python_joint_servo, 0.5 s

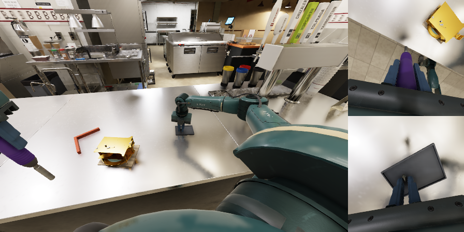R joints 68 55 -82 78 -100 78 70, 506 -374 15, 0 0 -100, -73 -68 0, 10. L joints 111 40 -90 97 -72 102 49, 449 172 311, 0 0 -100, -17 -99 0, 30. Torso joints 346. Base. Head -34 38. Camera 101 -48 526, 65 -44 -61, -56 -83 0
right.servo_j([1.192, 0.962, -1.438, 1.363, -1.743, 1.353, 1.225])
right.gripper.move(0.010)
left.servo_j([1.944, 0.694, -1.563, 1.693, -1.249, 1.782, 0.861])
left.gripper.move(0.030)
torso.move(0.346)
base.move(0.000, 0.000, 0.000)
head.move(-0.594, 0.663)

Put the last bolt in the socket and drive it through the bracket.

right.servo_j([1.191, 0.961, -1.439, 1.362, -1.744, 1.352, 1.226])
right.gripper.move(0.000)
left.servo_j([1.946, 0.693, -1.562, 1.691, -1.248, 1.784, 0.861])
left.gripper.move(0.015)
head.move(-0.591, 0.663)
